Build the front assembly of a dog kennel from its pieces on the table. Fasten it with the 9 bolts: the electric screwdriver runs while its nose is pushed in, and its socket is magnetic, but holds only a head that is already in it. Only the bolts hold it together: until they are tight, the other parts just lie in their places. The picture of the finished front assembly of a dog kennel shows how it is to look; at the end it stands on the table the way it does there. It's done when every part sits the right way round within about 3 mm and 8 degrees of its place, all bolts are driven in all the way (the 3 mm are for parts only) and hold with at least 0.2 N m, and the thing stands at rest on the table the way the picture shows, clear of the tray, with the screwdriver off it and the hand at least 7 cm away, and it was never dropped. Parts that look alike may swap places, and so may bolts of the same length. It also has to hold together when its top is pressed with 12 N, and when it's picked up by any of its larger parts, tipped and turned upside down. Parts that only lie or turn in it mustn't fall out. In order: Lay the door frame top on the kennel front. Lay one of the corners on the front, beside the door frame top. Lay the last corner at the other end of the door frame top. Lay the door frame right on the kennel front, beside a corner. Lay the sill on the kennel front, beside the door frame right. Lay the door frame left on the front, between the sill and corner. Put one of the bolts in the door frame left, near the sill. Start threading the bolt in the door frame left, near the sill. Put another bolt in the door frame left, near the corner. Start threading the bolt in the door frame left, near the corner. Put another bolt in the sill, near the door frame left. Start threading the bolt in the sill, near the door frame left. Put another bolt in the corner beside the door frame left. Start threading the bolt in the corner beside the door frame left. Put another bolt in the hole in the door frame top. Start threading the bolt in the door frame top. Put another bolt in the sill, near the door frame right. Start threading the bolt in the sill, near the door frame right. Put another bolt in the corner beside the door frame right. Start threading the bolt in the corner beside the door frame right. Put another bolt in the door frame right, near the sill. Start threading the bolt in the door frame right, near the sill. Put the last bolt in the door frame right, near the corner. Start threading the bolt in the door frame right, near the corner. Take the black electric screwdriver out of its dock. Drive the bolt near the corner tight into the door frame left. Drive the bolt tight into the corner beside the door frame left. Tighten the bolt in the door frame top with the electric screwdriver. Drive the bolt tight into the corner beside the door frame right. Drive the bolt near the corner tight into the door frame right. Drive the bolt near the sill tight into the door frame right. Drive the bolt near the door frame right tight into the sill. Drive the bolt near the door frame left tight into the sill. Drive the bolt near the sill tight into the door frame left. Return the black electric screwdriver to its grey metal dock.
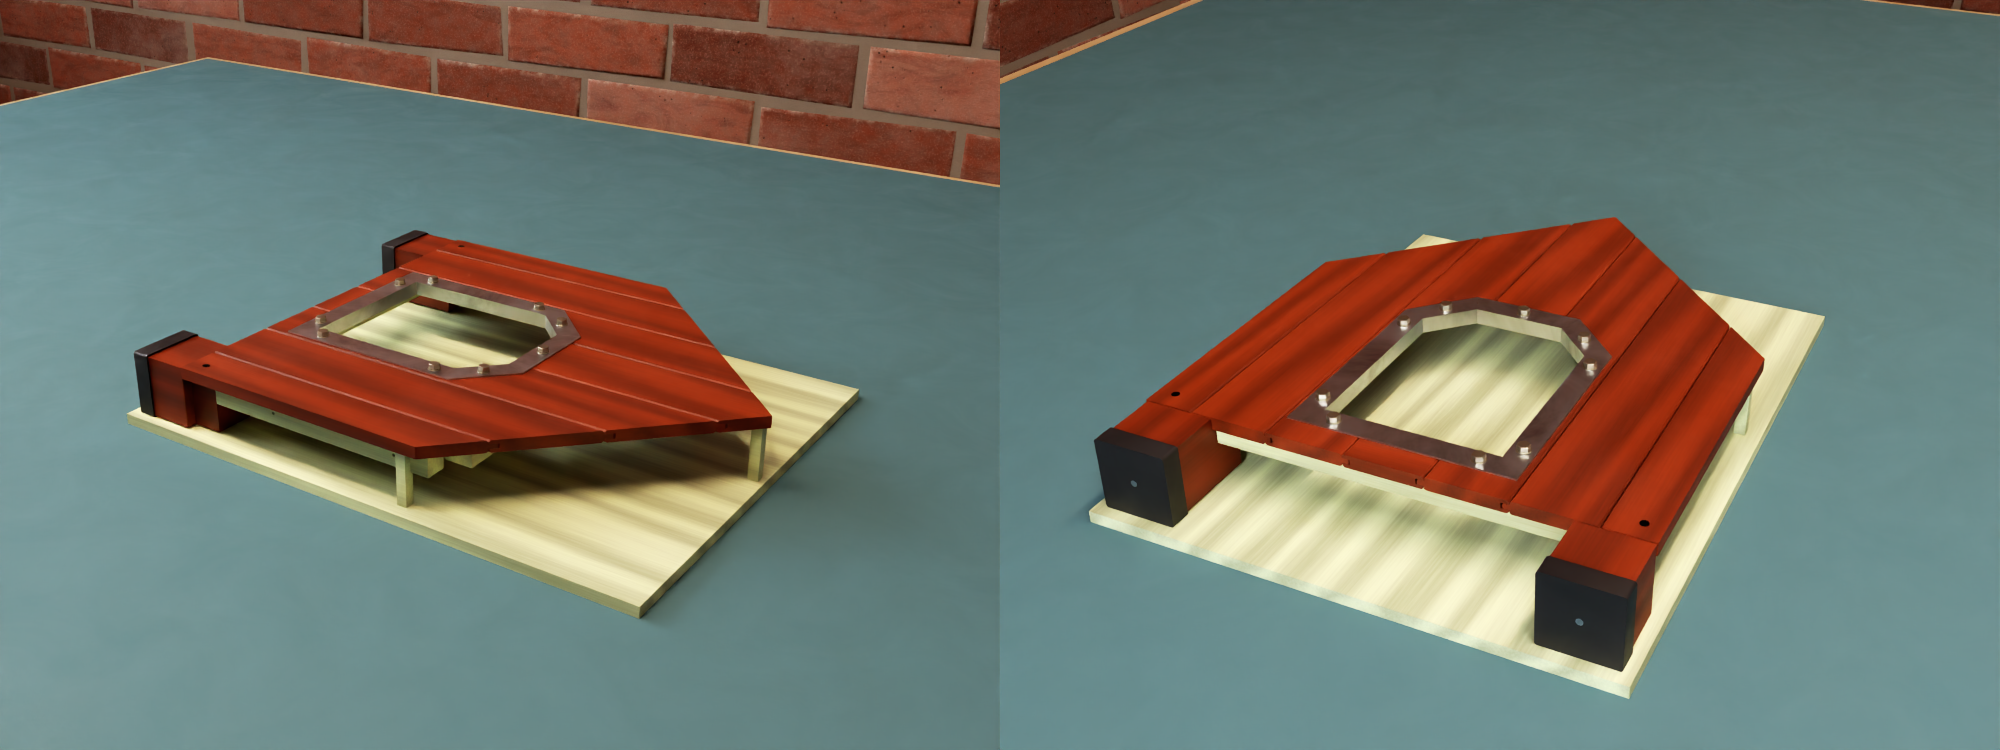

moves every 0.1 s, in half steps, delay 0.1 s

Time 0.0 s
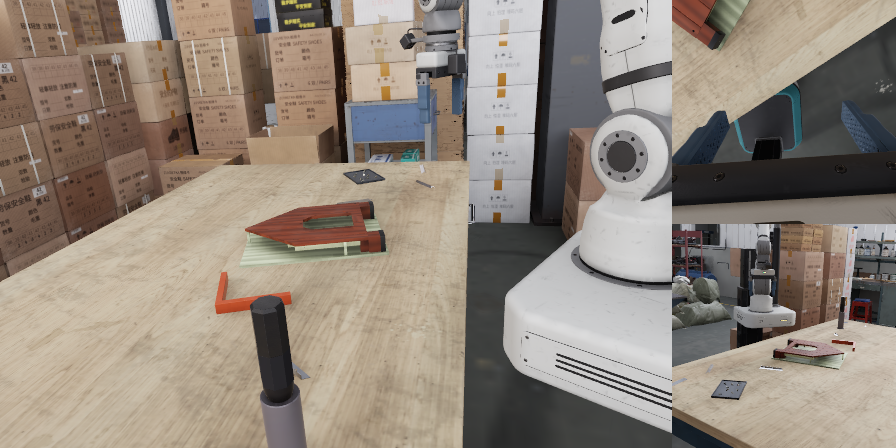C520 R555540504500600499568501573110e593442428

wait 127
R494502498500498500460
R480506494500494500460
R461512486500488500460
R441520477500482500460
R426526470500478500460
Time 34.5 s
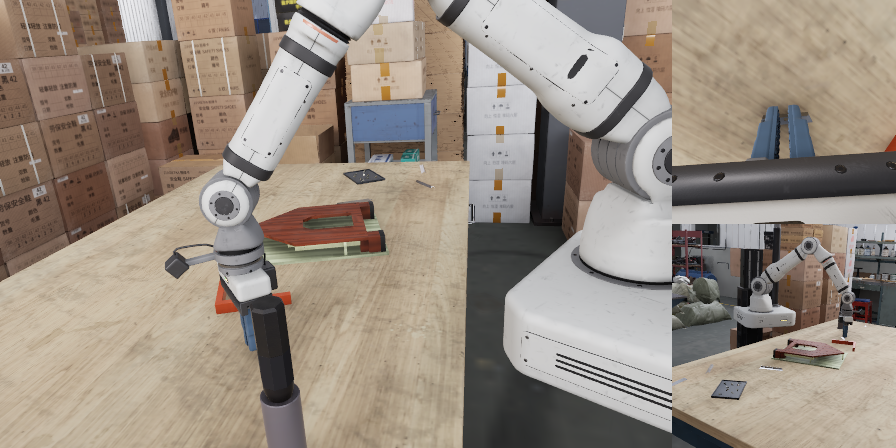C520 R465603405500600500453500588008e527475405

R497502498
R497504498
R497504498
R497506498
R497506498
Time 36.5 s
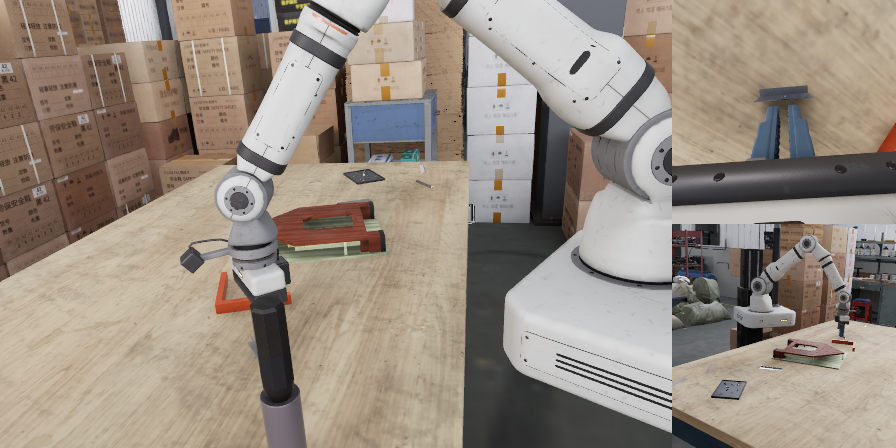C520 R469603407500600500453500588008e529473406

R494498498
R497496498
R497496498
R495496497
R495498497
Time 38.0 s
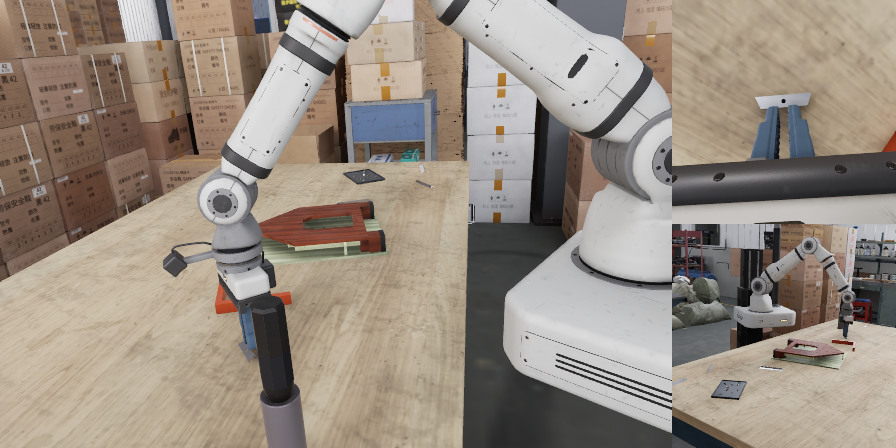C520 R465603405501600500453500588008e527475405

R495496497
R498488499
R502482501500502500540
R507480504500502500540
R508484506500500500540
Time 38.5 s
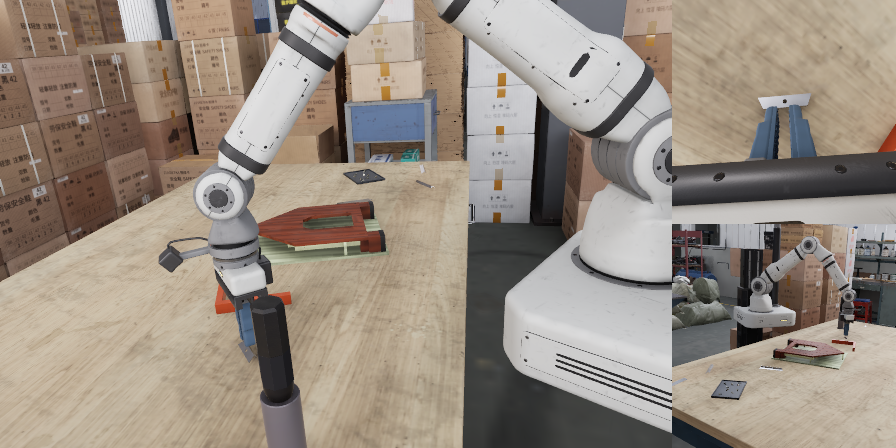C520 R464600404500600500454500589014e528474404

R507488504500498500536
R505492503
hold
hold
hold
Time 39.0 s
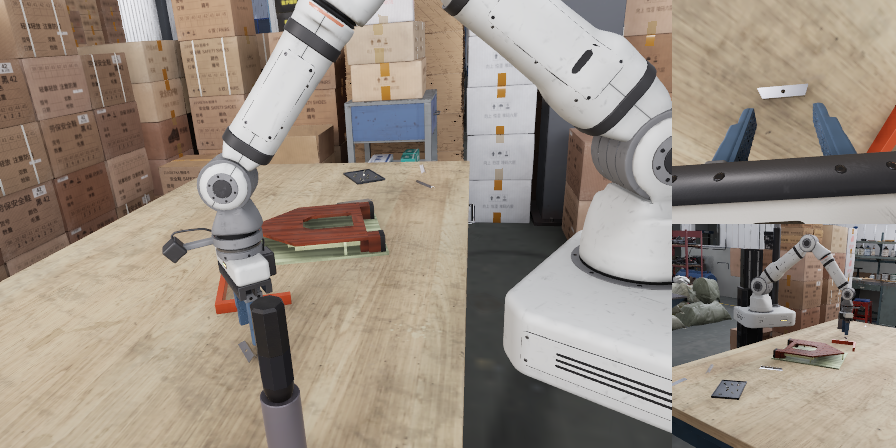C520 R466598405500600500453500588055e530472405

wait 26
R501504498
R503512499
R503518502
R503522502
R502522501
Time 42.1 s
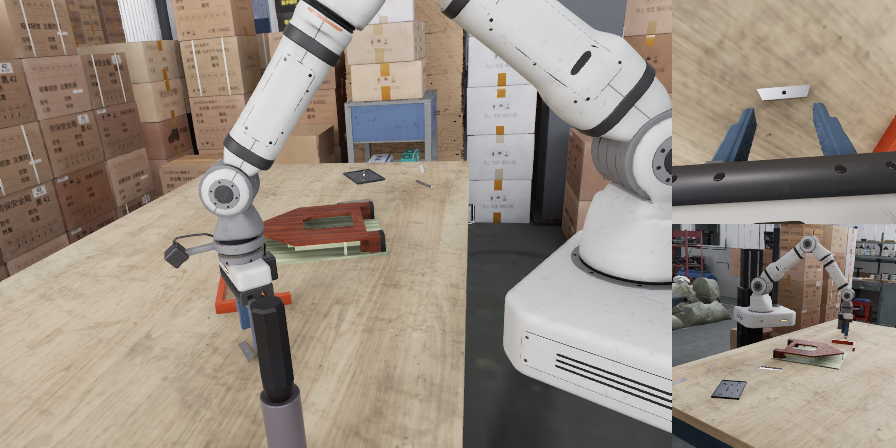C520 R466601405501600500453500588055e528473405

R500518500
R500512500
hold
R500500500
hold
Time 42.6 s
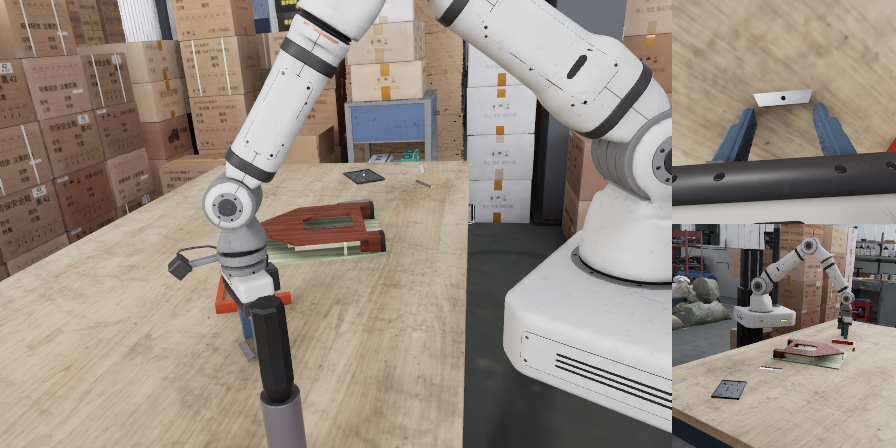C520 R466604405500600500453500588055e527475405

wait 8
R500500500
R500504500
R500506500
R500506500
R500504500
R500504500
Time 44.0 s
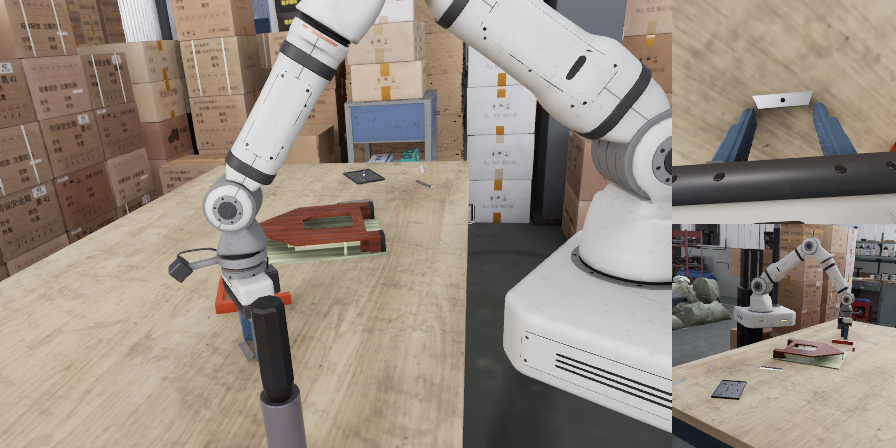C520 R466605405500600500453500588055e526476405

R500504500
R500500500
hold
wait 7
R499500497500498500500
R498502499500498500497
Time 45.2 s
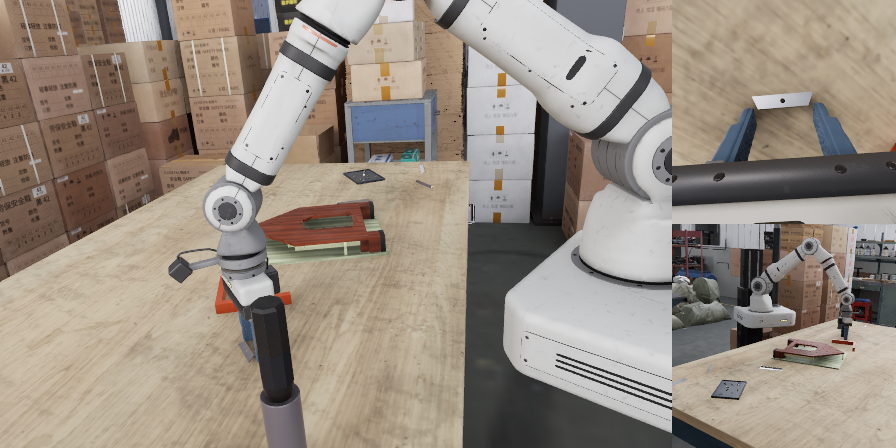C520 R466605405500600500453500588055e526476405

R498502499500500500496
hold
R500502500498500499497
hold
R500502500500500500497
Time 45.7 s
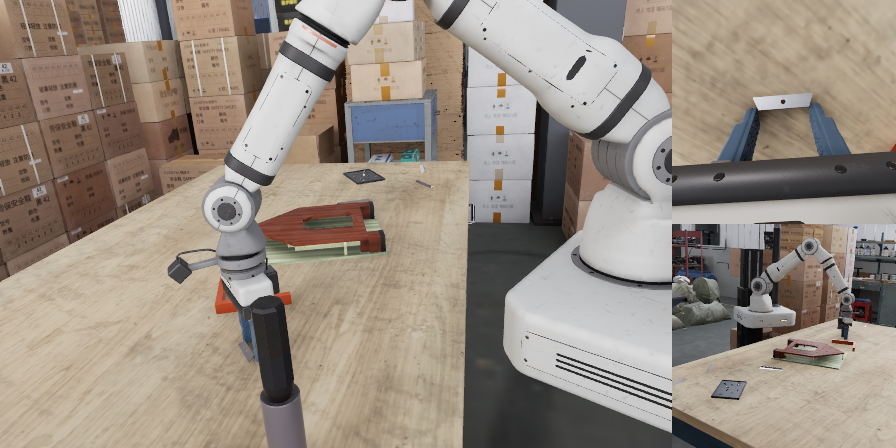C520 R466605405501600500453501588048e526476405

hold
R501502498500500500497
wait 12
R500498500
R500492500
R500478500
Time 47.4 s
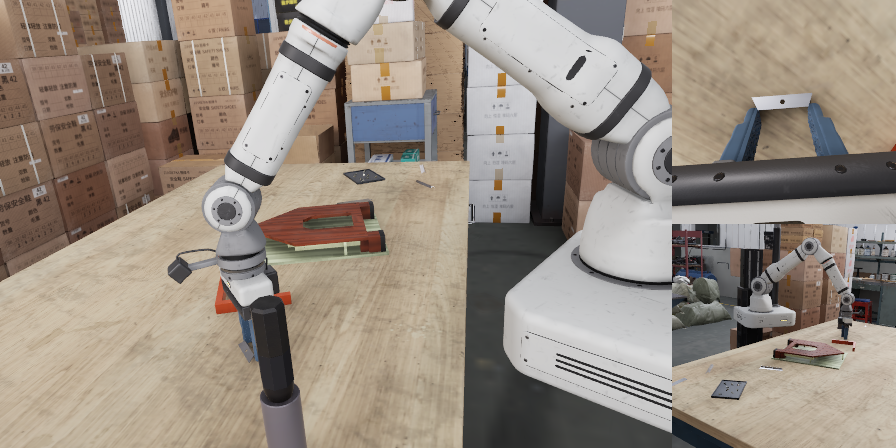C520 R466605405501600500453500588045e526476405

R502462501
R499446504
R498438511
R493438524500502500500
R487450544500506500500
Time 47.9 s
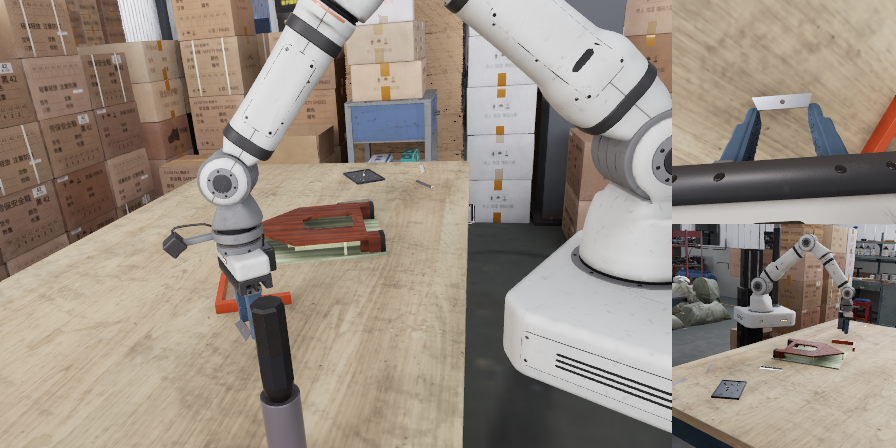C520 R465593407500600500453500588045e533469406

R481466567500508500500
R481482586500510500500
R484492598501512498500
R486496606501514498500
R489498609500514500500
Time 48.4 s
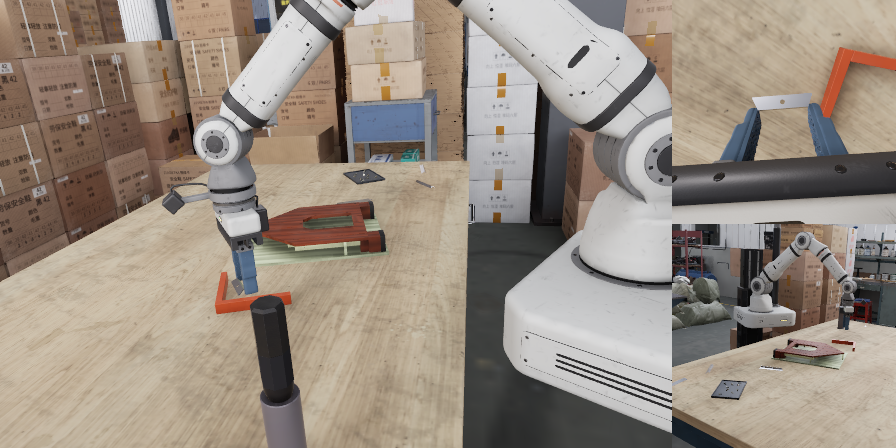C520 R461586427501600500461501592045e533470417

R494500609500512500500
R499500608502512501500
R508500607502512501500
R513498605500512500500
R516500605500512500500
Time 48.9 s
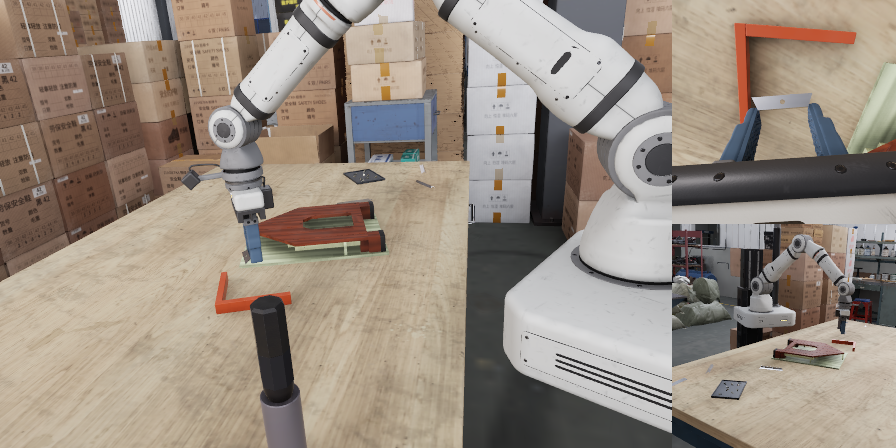C520 R461586456501600499472501596045e533474432

R518502606503512499500
R522504607503512499500
R526504604500512500500
R529502604500512500500
R534498603502512501500
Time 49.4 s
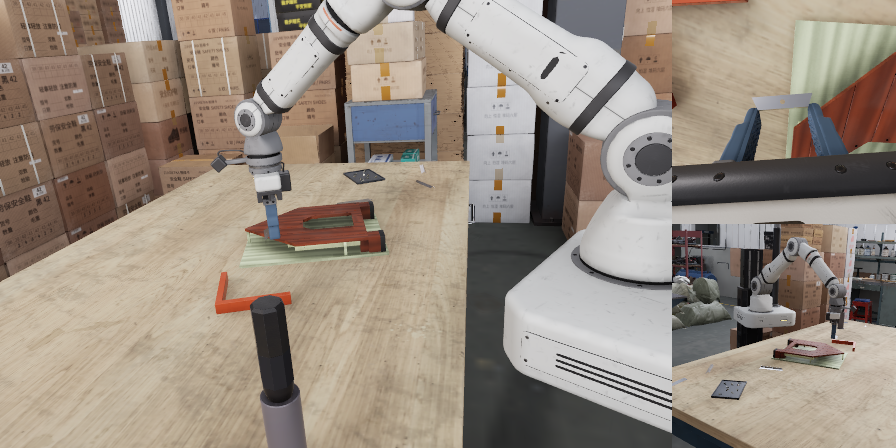C520 R467587484501600499483501598045e535479446

R539500599503512499500
R540502595501512498500
R538506583500510500500
R532508567500508500500
R523508545
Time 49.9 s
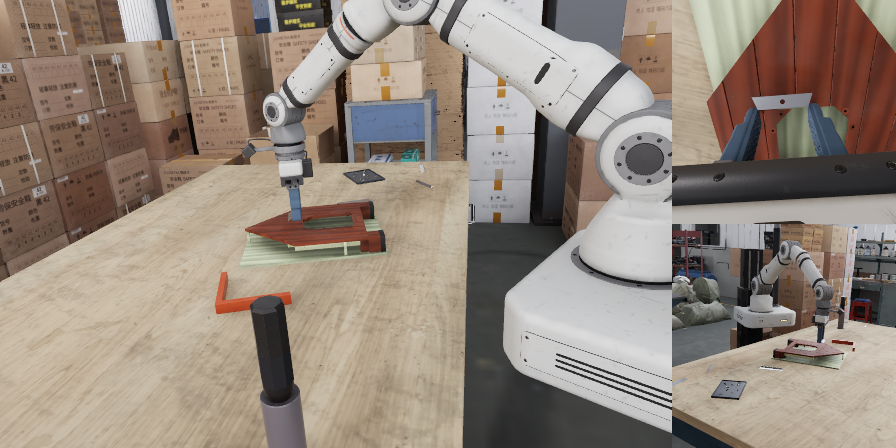C520 R476588507501600499492501600045e539483456

R514508526503504499500
R507504512502502501500
hold
hold
hold
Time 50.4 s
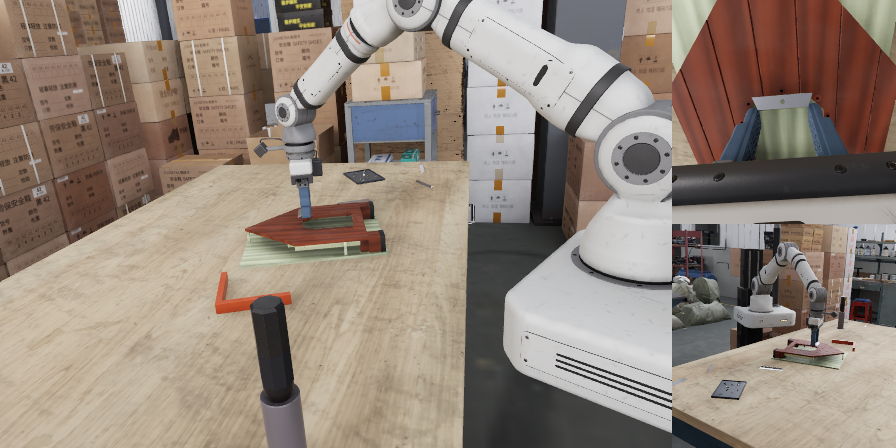C520 R479589514501600500495500600045e541485460

hold
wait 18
R500500500
R498508499
R497516498
R497522498
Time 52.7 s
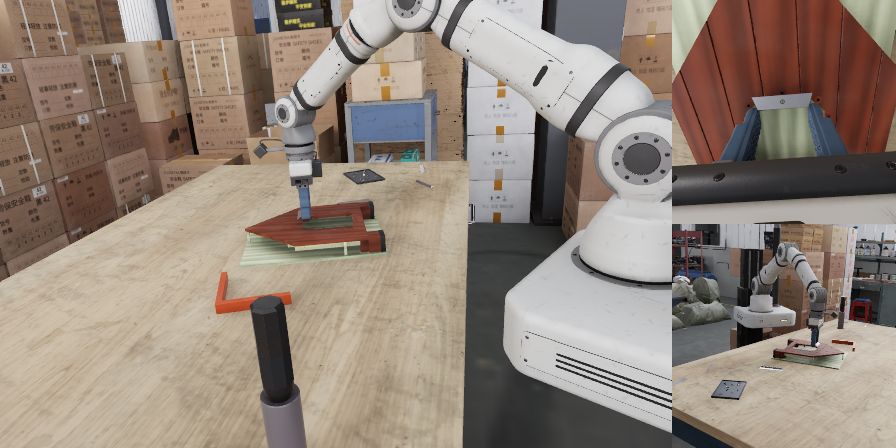C520 R479590514501600500495500600045e540485460

R497520498
R499516497
R501510498
hold
R500500500
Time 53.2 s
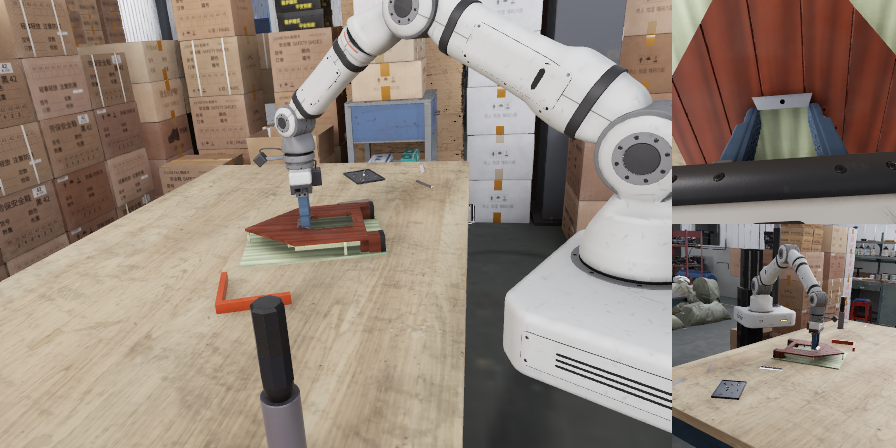C520 R479595513501600500495500600045e539487461

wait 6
R501500503
hold
hold
R500498500
hold
hold
hold
hold
R500500500500500500505
hold
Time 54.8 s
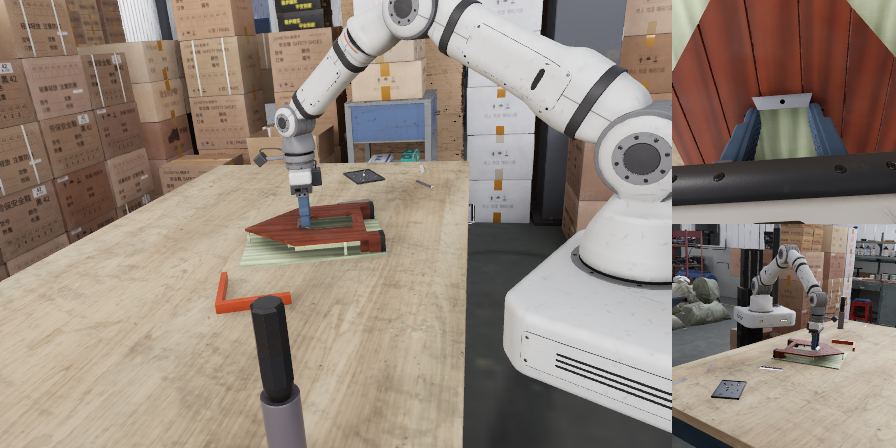C520 R479594514501600500495500600045e539488461

hold
hold
R500496500
R500486500
R500474500
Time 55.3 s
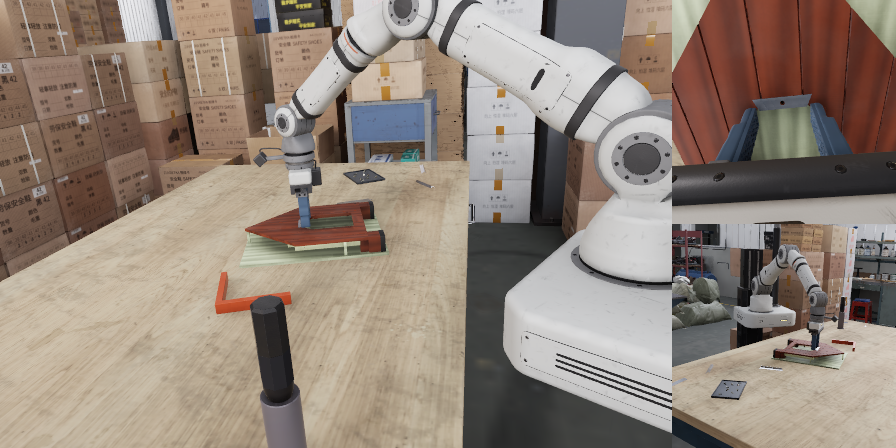C520 R478594514501600500495500600050e539487461

R500468500
R500472500
R500484500
hold
hold
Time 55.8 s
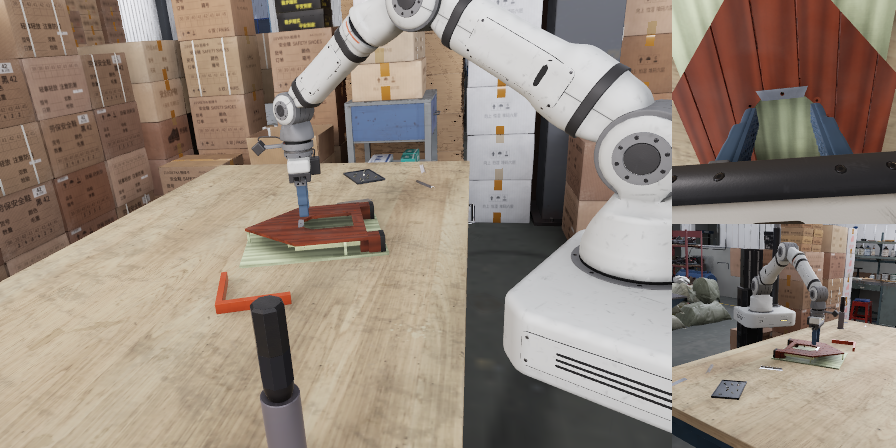C520 R478588514501600500495500600050e540485460

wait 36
R496498495500500500487
R487494487
R474490470
R459490453500502500500
R446494437
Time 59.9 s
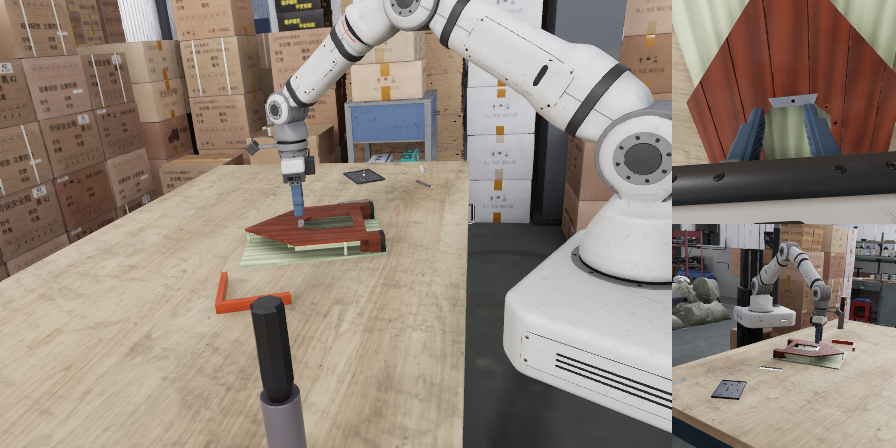C520 R475587509501600500495500600037e539485458

R437500426500502500500
R432502418500504500500
R434500412
R441500409499504502500
R443500409
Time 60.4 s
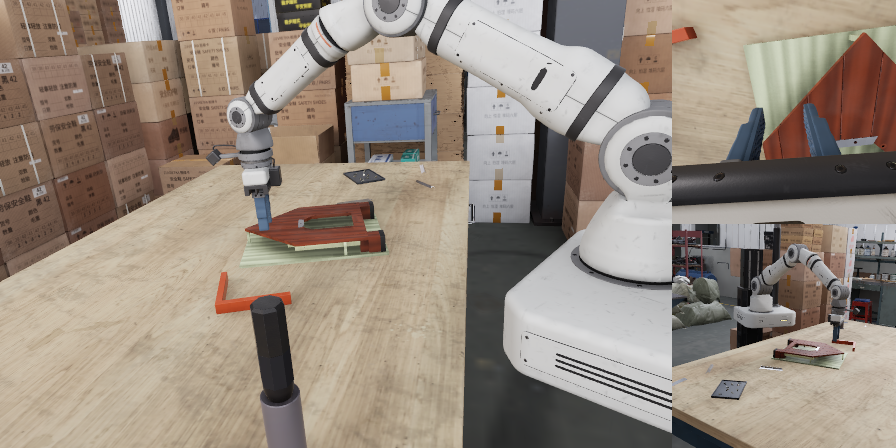C520 R456587486501600500498500600037e529486446

R447500406499502502500
R448500402498504499500
R452500400
R454498401500502500500
R457498399499504502500
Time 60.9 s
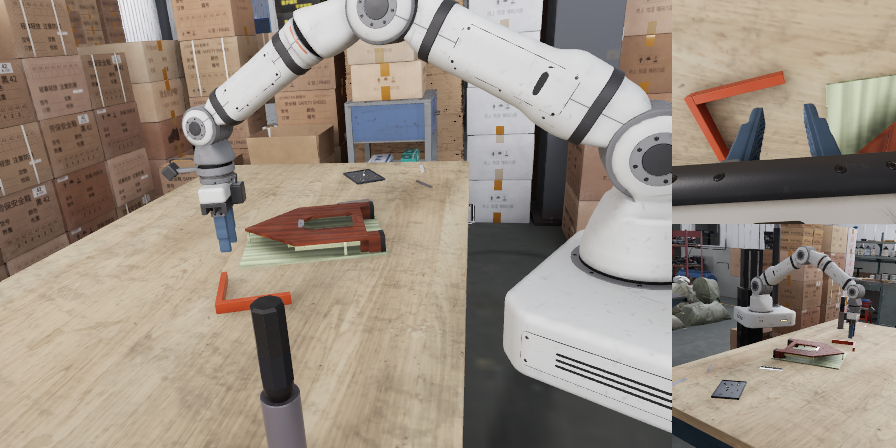C520 R443587461501600500501500600037e522489433

R460500398499504502500
R463500398500504500500
R467498398
R473496397500502500500
R478498396499502502500
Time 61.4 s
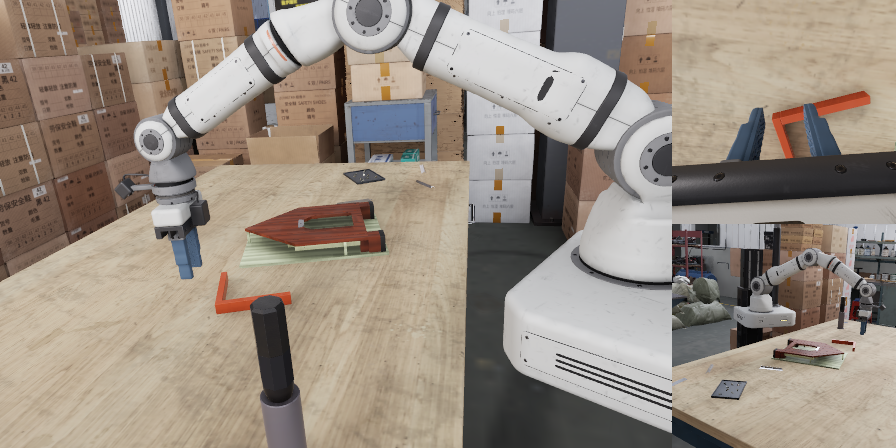C520 R434587436501600500504500600037e518491422

R481500393499504502500
R482502391
R483502390500504500500
R487500390
R493500392498502499500
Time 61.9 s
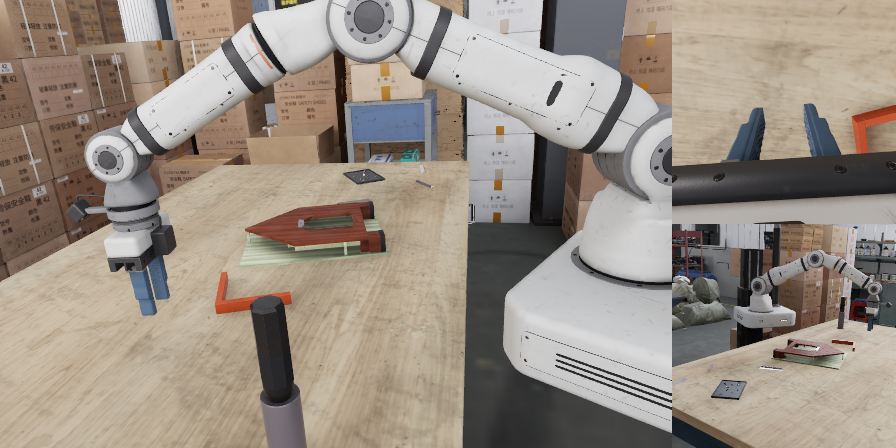C520 R429587404501600500507500600037e515493404

R498500392497502501500
R502502393499504502500
R506498391
R509498390500504500500
R511498391
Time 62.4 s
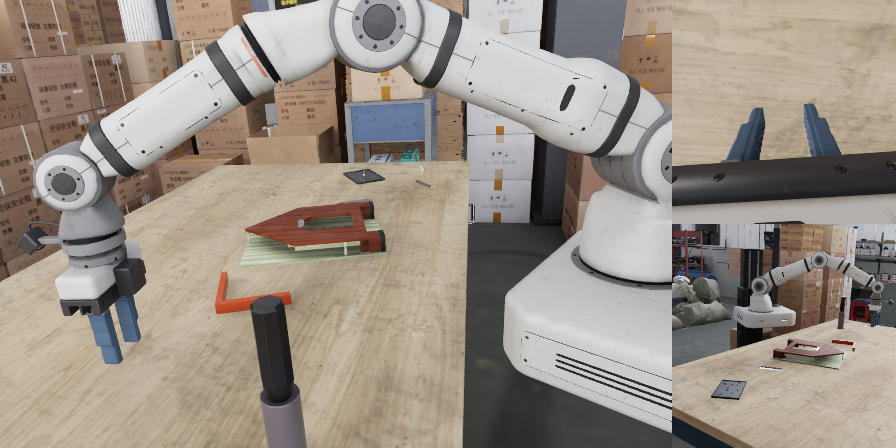C520 R429587379500600500509500600037e515495393

R515500392498502499500
R520500393500502500500
R525500396500504500500
R527498395
R531498398498502499500
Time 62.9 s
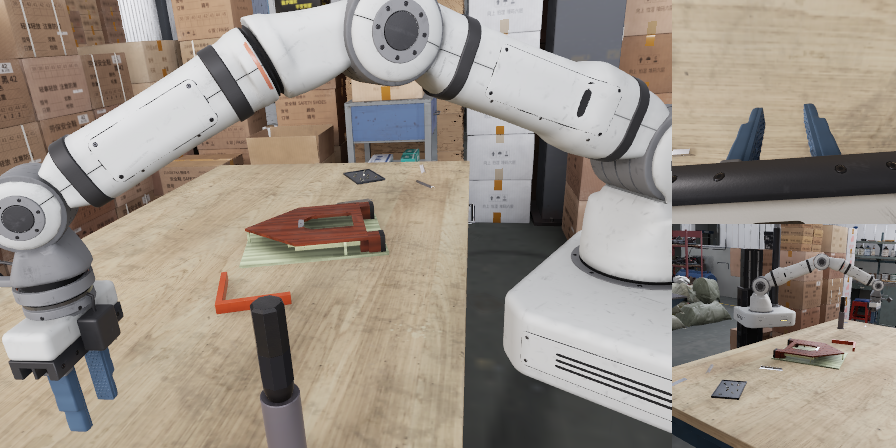C520 R435587347501600500513500599037e518498375

R533500397500504500500
R535502398
R539500396499502502500
R543502401497502501500
R544504407498504499500
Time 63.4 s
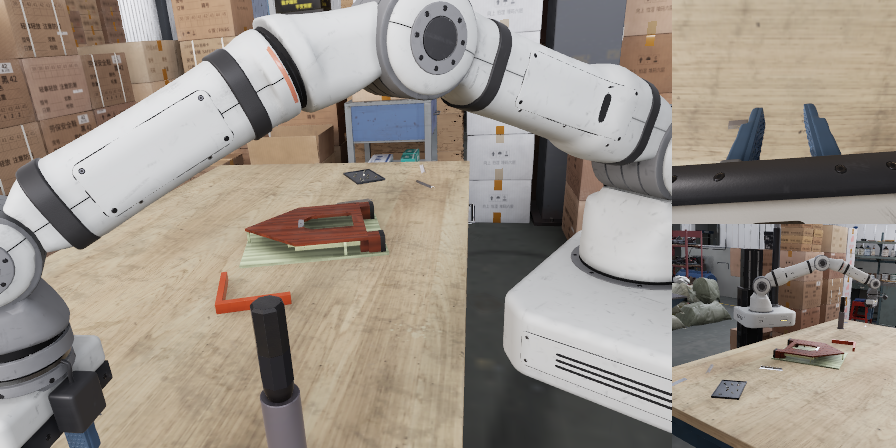C520 R443587323500600500515500599037e522500364

R538512422
R530522441
R521528461
R512526479
R506522492
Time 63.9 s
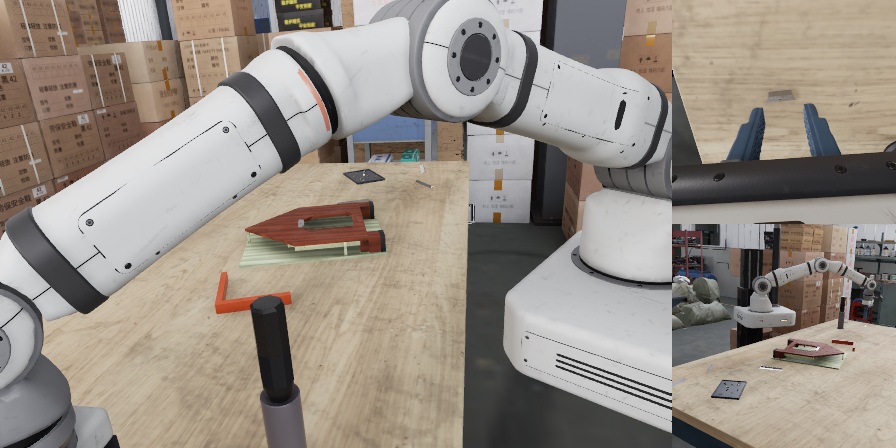C520 R451592306501600500517500599037e525503354

hold
R500502500
R500498500500502500500
hold
hold
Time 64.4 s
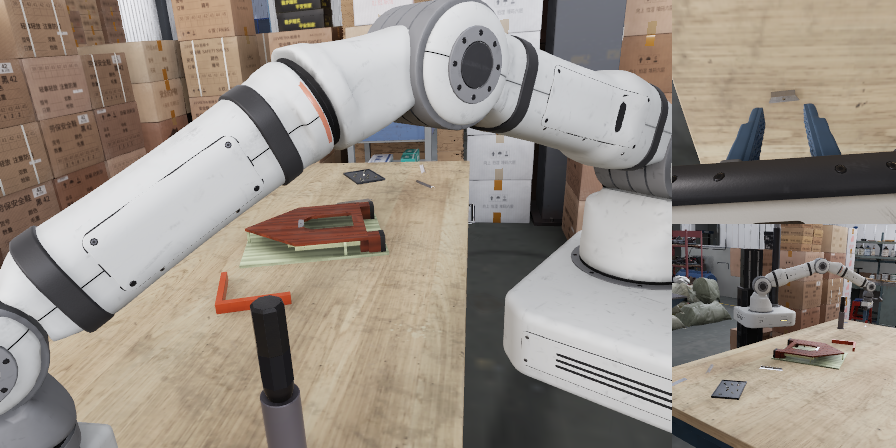C520 R452594306501600499517500598037e525505353

hold
hold
hold
hold
R500500500
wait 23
R494510501500498500500
R490526500500496500500
R484538502500494500500
R483542503500494500500
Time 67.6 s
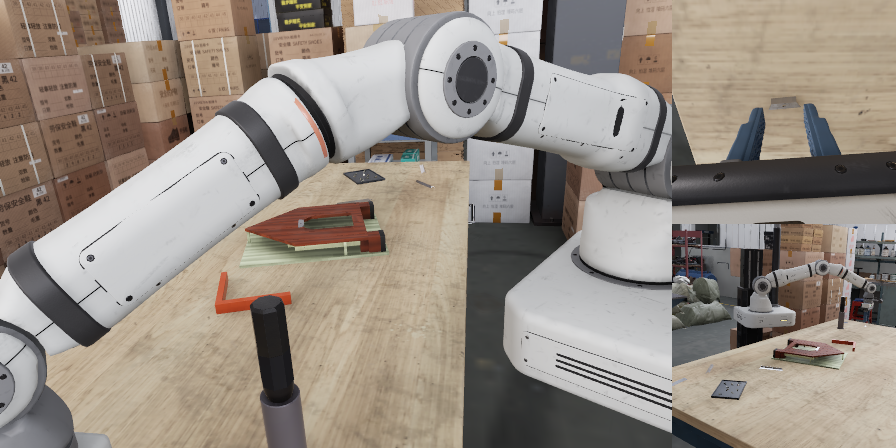C520 R450597306501600500516500599037e524507353

R489536502
R496526499
R500512500
R500504500
R500500500
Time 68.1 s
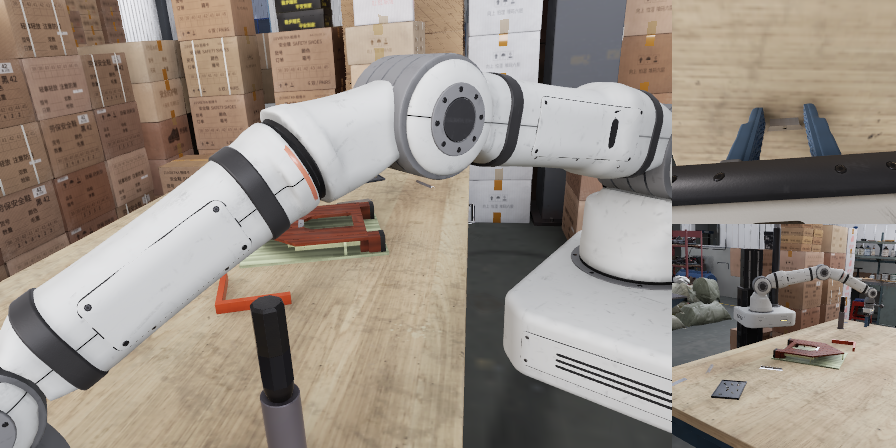C520 R448604306501600500514500599037e522515353

hold
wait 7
R500502500
R500504500
R501506498
R501506498
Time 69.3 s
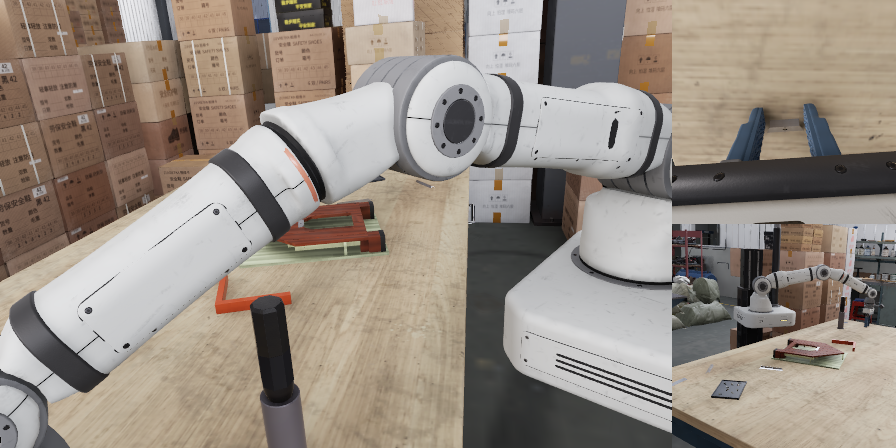C520 R448605306501600500514500599037e522515353

R501506498
R500500500
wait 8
R502500501500502500500
R502500501500506500497
hold
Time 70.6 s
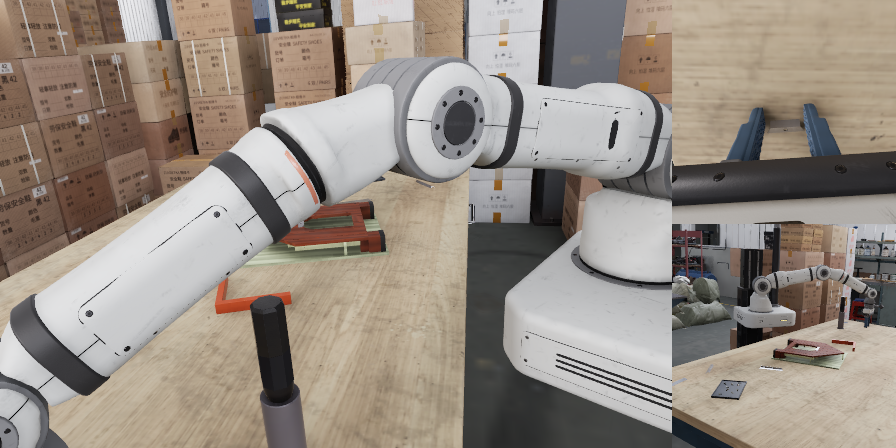C520 R448605306501600500515500599037e522515353

hold
R500500500500500500497
hold
R500500500500500500497
hold
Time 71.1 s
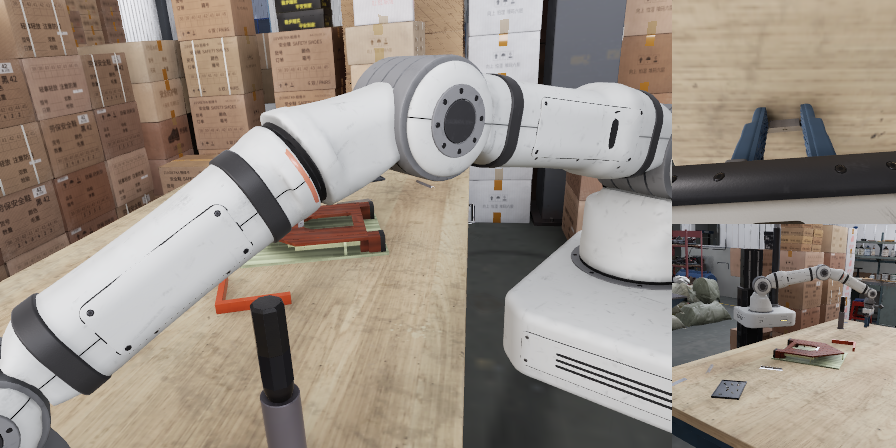C520 R448605306501600500516500599029e522515353

R500500500500500500497
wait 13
R500496500
R500488500
R500472500
R501454503
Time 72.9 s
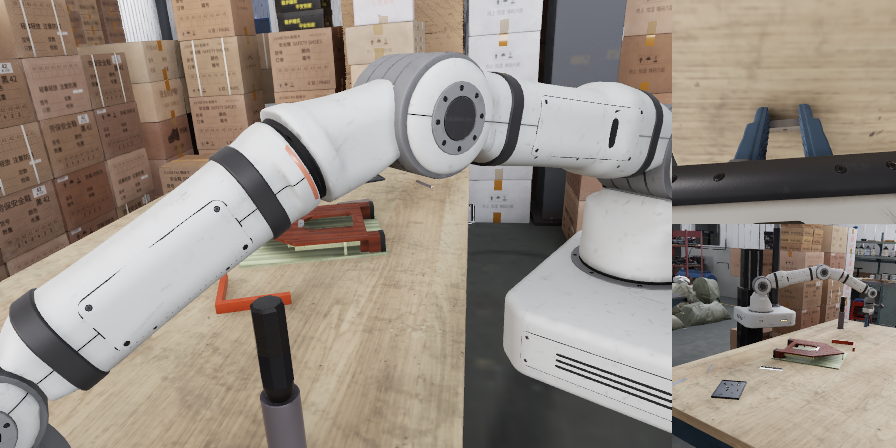C520 R448604306501600500516500599028e522514353

R497440508500502500500
R493436517500504500500
R483444532500510500500
R474456550500516500500
R465474570500520500500
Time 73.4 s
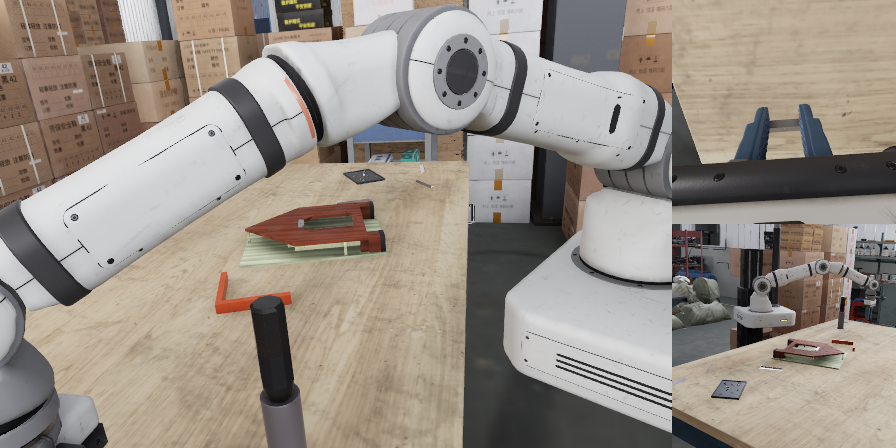C520 R445588313501600500523500597028e523505357

R461488587500524500500
R460496598500528500500
R462498602500530500500
R465496602500530500500
R468496601500528500500
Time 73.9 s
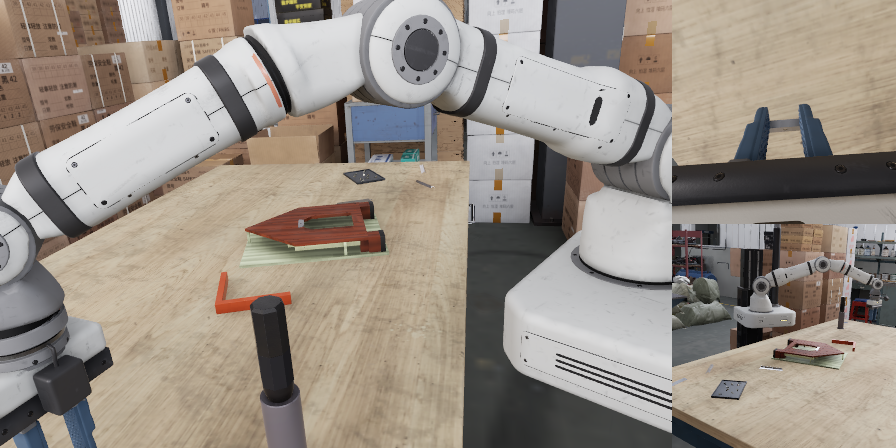C520 R435586338501600499547501589028e518501371

R472498602502528501500
R480498605502530501500
R483498607500530500500
R485498608500530500500
R488502608500530500500
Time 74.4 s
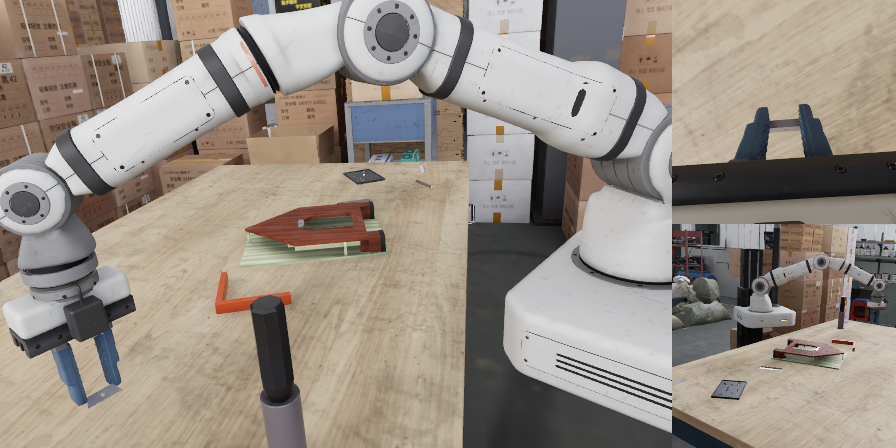C520 R430586366500600499569501573028e515497385

R492500608502528501500
R495498610503528499500
R495498610500530500500
R500502611500530500500
R504502612500530500500
